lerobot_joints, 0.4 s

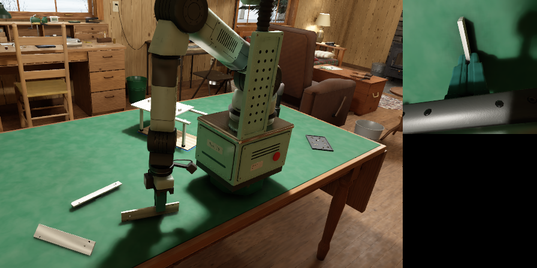R joints -90 52 4 125 -49 5 67, -18 335 792, 2 0 -100, -96 27 -2, 4. Camera -661 738 1392, 69 -58 -42, -61 -79 8
{"j1.pos": -89.8, "j2.pos": 51.9, "j3.pos": 4.0, "j4.pos": 124.9, "j5.pos": -49.2, "j6.pos": 5.2, "j7.pos": 67.5, "grip.pos": 5}

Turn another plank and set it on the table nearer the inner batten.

{"j1.pos": -98.3, "j2.pos": 53.7, "j3.pos": 2.6, "j4.pos": 120.6, "j5.pos": -50.3, "j6.pos": 17.4, "j7.pos": 75.6, "grip.pos": 0}
